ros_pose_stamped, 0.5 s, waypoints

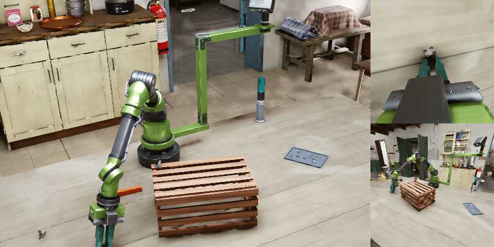R 415 -350 27, 19 -28 -94, 5 -95 29, 19. Camera 1514 -548 981, -81 36 -46, 42 90 -4
pose: {position: {x: 0.4149, y: -0.3496, z: 0.0266}, orientation: {x: 0.985, y: 0.041, z: 0.088, w: 0.145}}
gripper: {position: 0.0187}

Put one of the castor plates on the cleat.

pose: {position: {x: 0.4168, y: -0.3511, z: 0.0182}, orientation: {x: 0.985, y: 0.040, z: 0.089, w: 0.146}}
gripper: {position: 0.0000}
